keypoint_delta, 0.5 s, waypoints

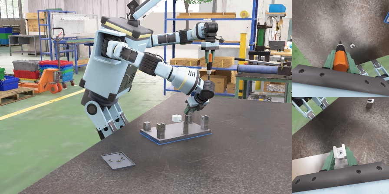R 234 472 1708, -35 71 62, 87 -1 49, 31. L 402 242 2061, 0 100 -1, -86 0 -51, 30. Base. Camera 558, 0 22 97, 100 0 0

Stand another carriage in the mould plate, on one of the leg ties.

R502503501526500514473501484 L500499500525500515474500485
